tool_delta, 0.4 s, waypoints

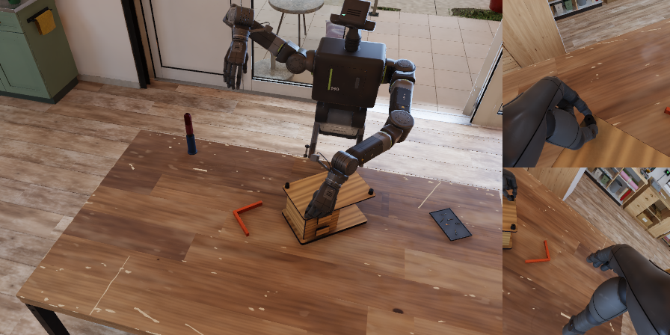R -47 820 1368, 0 100 0, -27 0 -96, 96, tips 15 -12 123, 21 106 124, 4 106 125, -13 107 122, -28 104 102. L 193 1120 951, -40 91 11, 26 -1 97, 4, tips 16 -33 124, 16 -61 126, 6 -44 67, -10 -42 59, -21 -41 53. Base. Camera 2065, -1 69 73, 100 1 0

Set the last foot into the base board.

R500500500t500500500 L499500501500500500502t500502500i500499500m500500500r500501500l500500500 B500500500
